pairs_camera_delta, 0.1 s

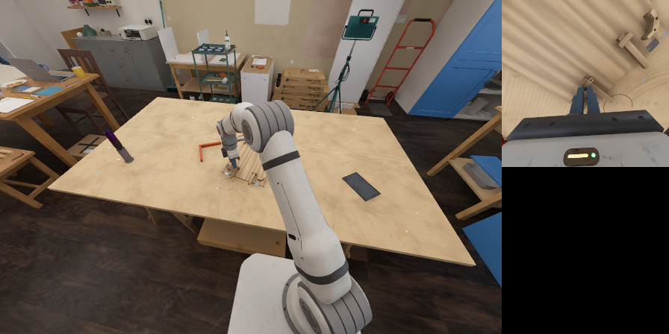R -87 -13 866, 7 69 72, 35 66 -66, 6. Base. Head 10 48. Camera 675, 0 -67 -74

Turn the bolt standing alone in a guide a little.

position x=+0 y=+3 z=+0 rotation rx=+0.0 ry=+0.3 rz=-0.3 grip=-6 | base forward=+0 left=+0 turn_left=+0.0
